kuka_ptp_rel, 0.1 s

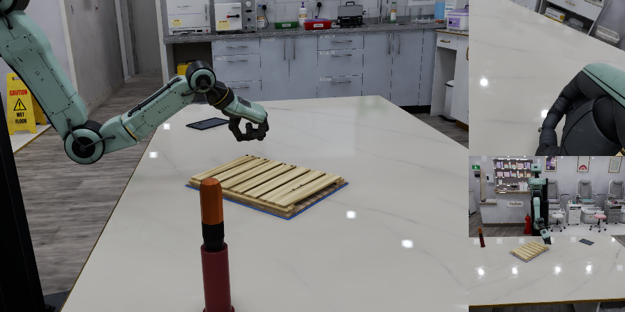R joints -19 16 107 13 -82 10, 608 273 56, -5 30 -95, 95 31 4, 0, tips 22 49 129, 25 64 131, 8 53 80, -13 50 71. Torso joints 539. Base. Camera 870 -999 445, -23 92 -32, 97 22 -5

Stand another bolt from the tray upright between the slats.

PTP_REL {A1 2.07, A2 -0.19, A3 0.00, A4 -0.53, A5 0.50, A6 1.84}
